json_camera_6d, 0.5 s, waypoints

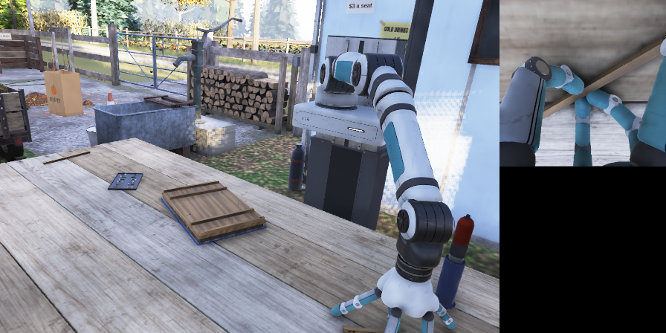R 283 329 695, -5 94 35, -10 34 -93, 9, tips 0 -12 133, 113 -36 129, 7 10 133, -7 10 133, -112 -36 130. Base. Camera 1293, 5 -94 -34
{"arm": {"position": [0.283, 0.329, 0.695], "rotation": [0.994, 0.081, -0.073, -0.096, 0.342, -0.935], "gripper": 0.009, "thumb": [0.000, -0.012, 0.133], "index": [0.113, -0.036, 0.129], "middle": [0.007, 0.010, 0.133], "ring": [-0.007, 0.010, 0.133], "little": [-0.112, -0.036, 0.130]}, "base": [0.000, 0.000, 0.000]}

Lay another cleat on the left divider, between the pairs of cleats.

{"arm": {"position": [0.285, 0.311, 0.689], "rotation": [0.994, 0.081, -0.073, -0.096, 0.343, -0.934], "gripper": 0.007, "thumb": [0.000, -0.011, 0.131], "index": [0.109, -0.035, 0.132], "middle": [0.006, 0.009, 0.131], "ring": [-0.006, 0.009, 0.131], "little": [-0.109, -0.036, 0.133]}, "base": [0.000, 0.000, 0.000]}
